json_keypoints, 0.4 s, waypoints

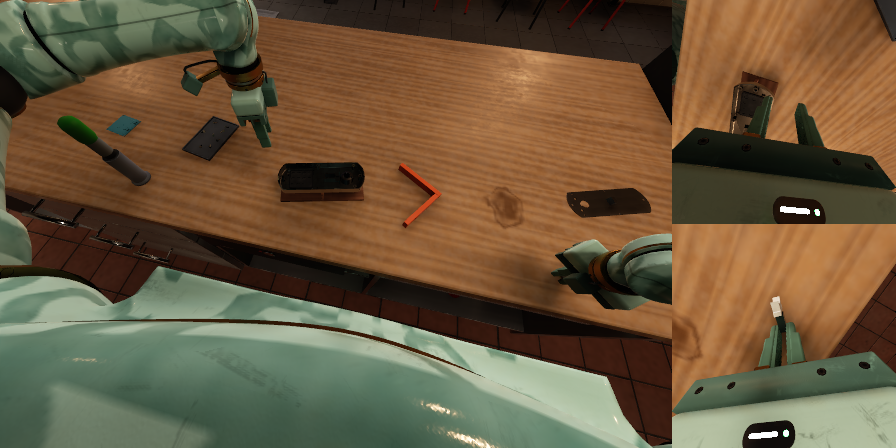R 365 -442 20, 20 -23 -95, -76 -65 -1, 9. L 499 251 138, 0 1 -100, 94 33 1, 33. Base. Camera 160 14 506, 40 9 -91, 23 -97 0
{"right": {"points": [340.9, -414.5, 134.0, 376.4, -432.5, 19.9, 354.6, -451.0, 19.6]}, "left": {"points": [498.8, 250.5, 258.3, 524.2, 260.4, 138.4, 474.0, 242.5, 138.1]}, "base": [0.0, 0.0, 0.000]}

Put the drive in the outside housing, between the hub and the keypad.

{"right": {"points": [352.6, -394.2, 201.2, 388.4, -405.0, 86.8, 373.7, -418.5, 85.2]}, "left": {"points": [519.0, 184.0, 279.4, 537.2, 192.2, 158.1, 492.8, 163.0, 161.2]}}
